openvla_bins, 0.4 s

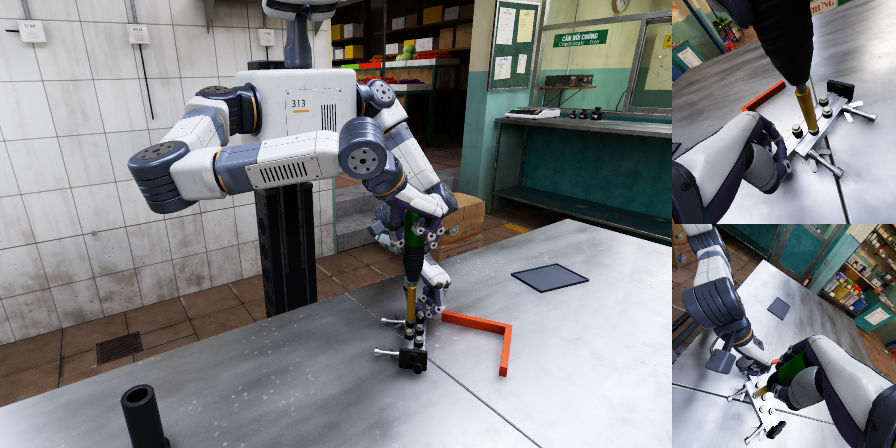R 134 40 714, 2 90 44, 93 -17 31, 22, tips 16 31 124, 24 64 126, 5 70 126, -10 43 56, -22 41 50. L 173 190 815, -14 98 13, -76 -19 62, 0, tips 18 -44 101, 20 -51 104, 7 -45 62, -10 -43 56, -21 -41 51. Camera 474, -2 -94 -35

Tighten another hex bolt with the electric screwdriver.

128 131 128 128 128 128 19 128 129 127 128 128 128 128 128 128 128 128 128 128 128 128 128 128 128 128 128 128 0 128 128 128 128 128 128 128 128 128 128 128 128 128 128 128
